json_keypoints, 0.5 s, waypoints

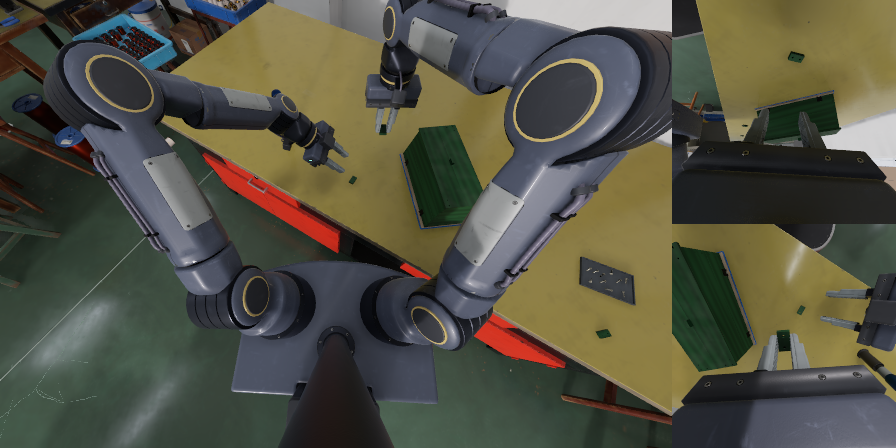R 495 -96 1033, -1 0 -100, -4 100 0, 17. L 472 7 914, -1 -68 -73, 97 -19 17, 43. Base. Camera 31 4 1469, 39 2 -92, 5 -100 0
{"right": {"points": [495.9, -96.1, 1153.4, 495.4, -114.6, 1033.4, 493.8, -77.7, 1033.4]}, "left": {"points": [472.6, 89.0, 1001.7, 502.2, 1.0, 919.5, 441.5, 12.9, 908.9]}, "base": [0.0, 0.0, 0.000]}

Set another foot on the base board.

{"right": {"points": [556.1, -190.7, 1127.3, 556.2, -200.9, 1007.3, 554.5, -180.6, 1007.3]}, "left": {"points": [507.5, -18.6, 939.5, 536.0, -40.9, 820.8, 480.0, -12.6, 818.7]}, "base": [-0.1, 0.0, 0.001]}
